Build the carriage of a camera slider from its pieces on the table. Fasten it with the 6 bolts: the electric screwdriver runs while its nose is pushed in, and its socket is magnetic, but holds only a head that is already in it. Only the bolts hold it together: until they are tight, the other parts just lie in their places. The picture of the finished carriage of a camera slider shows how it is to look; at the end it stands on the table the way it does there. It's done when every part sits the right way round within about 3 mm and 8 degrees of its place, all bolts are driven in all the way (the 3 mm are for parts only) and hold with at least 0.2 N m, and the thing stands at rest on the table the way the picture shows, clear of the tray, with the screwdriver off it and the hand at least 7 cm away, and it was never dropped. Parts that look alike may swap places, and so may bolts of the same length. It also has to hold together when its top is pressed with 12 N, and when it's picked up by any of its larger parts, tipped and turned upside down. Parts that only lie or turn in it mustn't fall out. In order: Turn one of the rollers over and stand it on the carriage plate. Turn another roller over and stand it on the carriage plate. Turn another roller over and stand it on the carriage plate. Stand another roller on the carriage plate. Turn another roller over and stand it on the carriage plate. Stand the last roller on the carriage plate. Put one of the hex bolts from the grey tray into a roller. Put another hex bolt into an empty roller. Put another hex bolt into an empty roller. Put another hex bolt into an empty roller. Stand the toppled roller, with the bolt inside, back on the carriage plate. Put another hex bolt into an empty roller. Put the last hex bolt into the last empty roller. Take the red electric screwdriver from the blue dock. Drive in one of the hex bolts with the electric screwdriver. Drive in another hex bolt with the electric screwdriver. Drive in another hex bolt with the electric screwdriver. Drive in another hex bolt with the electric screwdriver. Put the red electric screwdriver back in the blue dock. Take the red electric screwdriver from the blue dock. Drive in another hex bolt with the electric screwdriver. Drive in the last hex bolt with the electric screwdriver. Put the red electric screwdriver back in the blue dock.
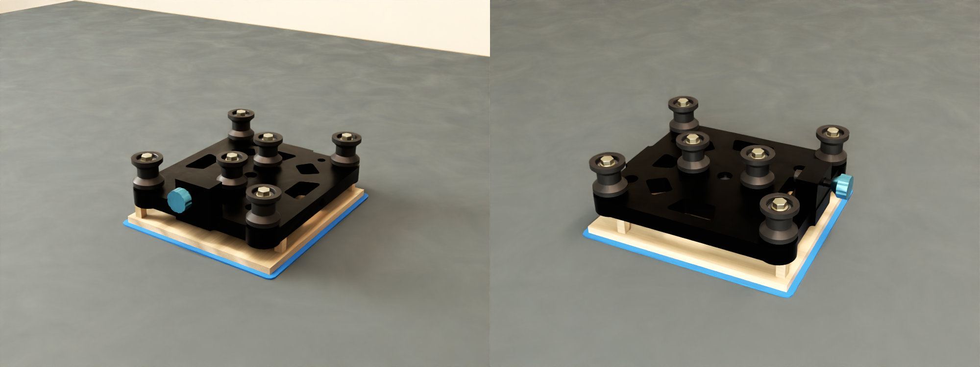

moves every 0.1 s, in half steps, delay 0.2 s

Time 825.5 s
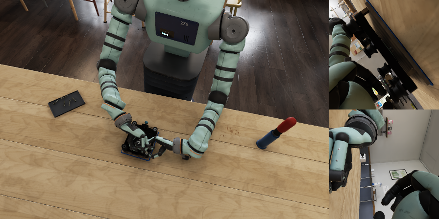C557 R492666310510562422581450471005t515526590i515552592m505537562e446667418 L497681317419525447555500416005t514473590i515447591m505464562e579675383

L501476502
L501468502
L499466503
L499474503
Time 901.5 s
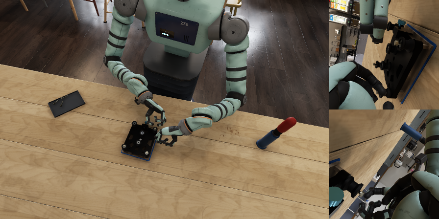C557 R506674342492525403600499492005t515527591i515553592m506537562e446680444 L514681324477586455597518484005t514473590i515447591m505464562e600672382

hold
hold
hold
hold
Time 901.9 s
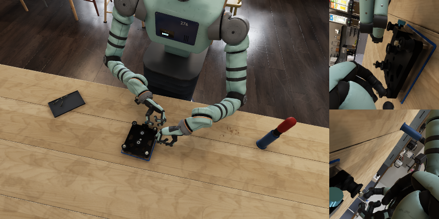C557 R506674343492525403600499492005t515527591i515553592m506537562e446680444 L514681324477586455597518484005t514473590i515447591m505464562e600672382

hold
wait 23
R496496502502500499500
R491496504
R478498509509500501500
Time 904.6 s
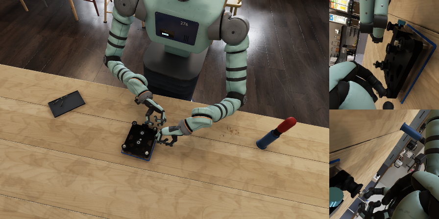C557 R506674343492525403600499492005t515527591i515553592m506537562e446680444 L514681324477586455597518484005t514473590i515447591m505464562e600672382

R459498515516498502500
R437498520525498502500e436468499
R419498524531500502500
R410498528534500503500
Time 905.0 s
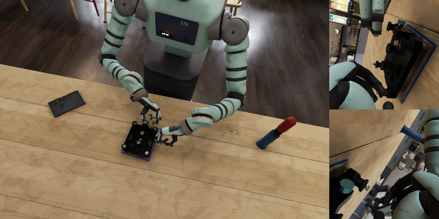C557 R499674345493534406600501493005t515527591i515553592m506537562e441678444 L514681324477586455597518484005t514473590i515447591m505464562e600672382

R408500529536500502500
R405500527538500501500
R405498527538500503500e424418504
R407498527538500503500
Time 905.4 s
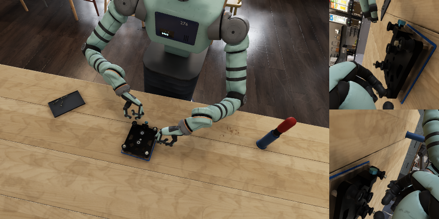C557 R480676351492556418600504493005t515527591i515553592m506537562e422666445 L514681324477586455597518484005t514473590i515447591m505464562e600672382

R407498527538500503500
R406500525536502504500
R405500527536502504500
R405502527539502505500
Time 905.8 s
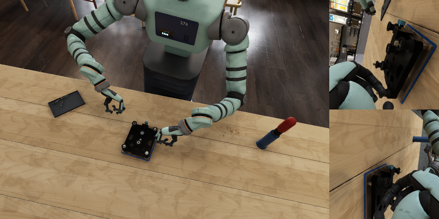C557 R462676356491574434600508495005t515527591i515553592m506537562e407649448 L514681324477586455597518484005t514473590i515447591m505464562e600672382

R407500527539504505500
R407500527536504504500
R407502527536504504500
R407504527539504505500
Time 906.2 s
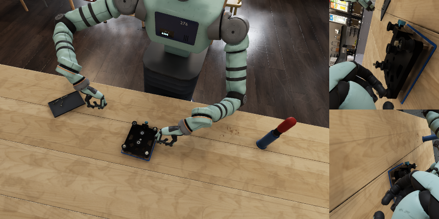C557 R439678364487591460599512495005t515527591i515553592m506537562e401635449 L514681324477586455597518484005t514473590i515447591m505464562e600672382

R407504527539504505500
R409502526537504506500
R411502525535504507500
R419502524533504506500
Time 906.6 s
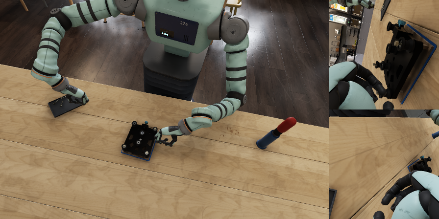C557 R418679370484598487599516497005t515527591i515553592m506537562e399628447 L514681324477586455597518484005t514473590i515447591m505464562e600672382

R432502520528504505500
R452502514519504505500
R473500509512502503500
R489498505
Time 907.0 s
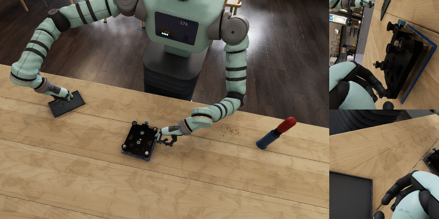C557 R403680375481598507598519498005t515527591i515553592m506537562e400624440 L514681324477586455597518484005t514473590i515447591m505464562e600672382

R497496503503500503500
hold
hold
hold
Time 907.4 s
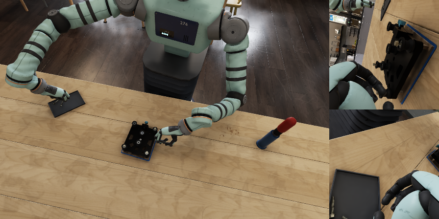C557 R398681376480597513598520498005t515527591i515553592m506537562e401624438 L514681324477586455597518484005t514473590i515447591m505464562e600672382

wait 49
R501498502
R499502503499500498500
R497508503499498492500
R492520506498496486500
R484530509498494481500
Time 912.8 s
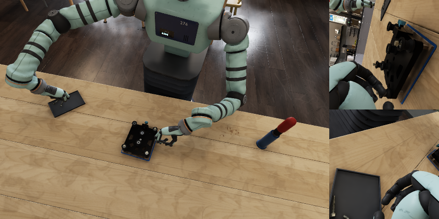C557 R398682376481597513598519498005t515527591i515553592m506537562e401624438 L514681324477586455597518484005t514473590i515447591m505464562e600672382

R482536508500494480500
R485538506501494482500
R492534506500496489500
R498526505500498496500
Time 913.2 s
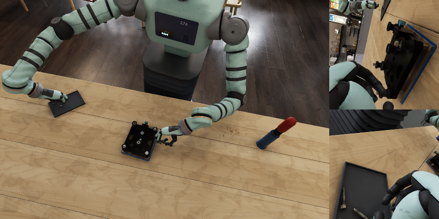C557 R395689377495599512600505502005t515527591i515553592m506537562e404629433 L514681324477586455597518484005t514473590i515447591m505464562e600672382

R502520504
R503514501500498500500
R503508501
R503504501
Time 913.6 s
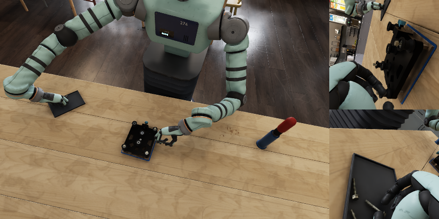C557 R394696378499599513600500504005t515527591i515553592m506537562e407633428 L514681324477586455597518484005t514473590i515447591m505464562e600672382

hold
R503500503t499499500e507510495
Ri499500500
hold
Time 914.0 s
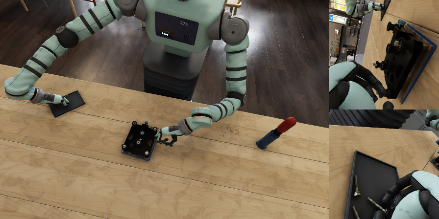C557 R394697378499599512600500504005t515527590i515553592m506537562e409634426 L514681324477586455597518484005t514473590i515447591m505464562e600672382

hold
Rt499499501
hold
Rt500501501i500498501
Rt500501500i500498500
Rt501504498i501496498m500500498
Rt501505498i501495498m500500497
R502498504
